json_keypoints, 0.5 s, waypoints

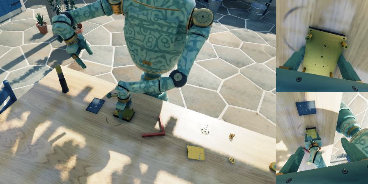R 395 -243 352, -22 32 -92, -96 -23 15, 90. L 399 -34 26, -1 -1 -100, -100 -1 1, 76. Base. Camera 1051 320 983, -64 -26 -72, -41 91 3
{"right": {"points": [421.6, -281.5, 462.4, 447.7, -230.7, 343.5, 342.1, -255.9, 360.2]}, "left": {"points": [399.9, -33.1, 146.3, 351.2, -34.4, 26.6, 447.1, -33.5, 26.0]}, "base": [0.0, 0.0, 0.000]}

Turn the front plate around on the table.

{"right": {"points": [421.4, -281.5, 462.5, 447.6, -230.6, 343.6, 341.9, -255.9, 360.3]}, "left": {"points": [399.3, -34.1, 142.9, 355.7, -34.9, 23.1, 441.5, -34.6, 22.6]}}
